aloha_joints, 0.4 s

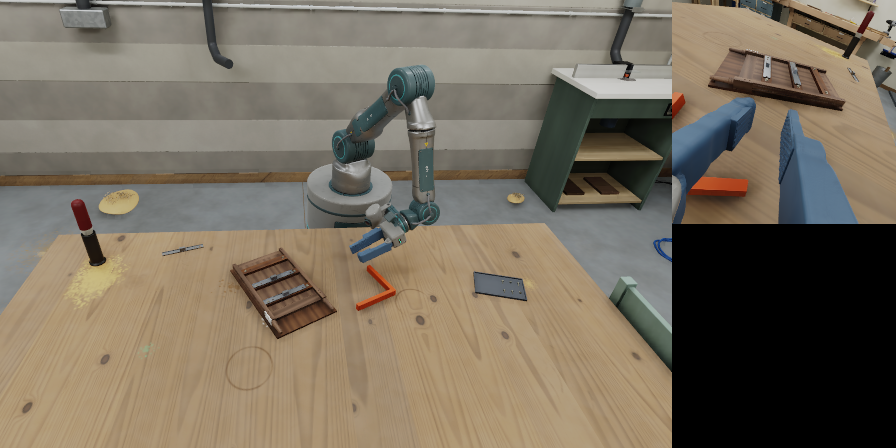R joints -25 38 126 -78 72 -17, 484 -46 839, 28 -89 -35, -95 -30 1, 32. Torso joints 55. Base. Camera 1525 -239 1654, -82 10 -56, 10 99 3
[-0.429, 0.657, 2.205, -1.357, 1.263, -0.292, 0.35, 0.055, 0.000, 0.000, 0.000]

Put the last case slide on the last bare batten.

[-0.427, 0.656, 2.207, -1.358, 1.262, -0.291, 0.35, 0.055, -0.009, -0.036, 0.002]
